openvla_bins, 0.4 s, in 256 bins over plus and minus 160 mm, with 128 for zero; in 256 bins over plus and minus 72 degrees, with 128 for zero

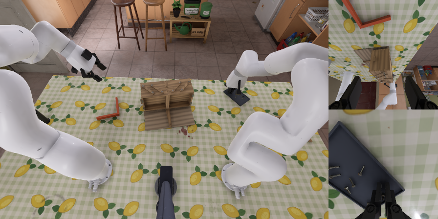R 440 -129 1003, 0 55 83, -99 -9 6, 6. L -326 -186 772, 57 47 67, 4 -83 55, 75. Camera 796, 0 -55 -83

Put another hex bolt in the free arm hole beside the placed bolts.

99 110 85 131 127 150 0 128 128 128 128 128 128 215
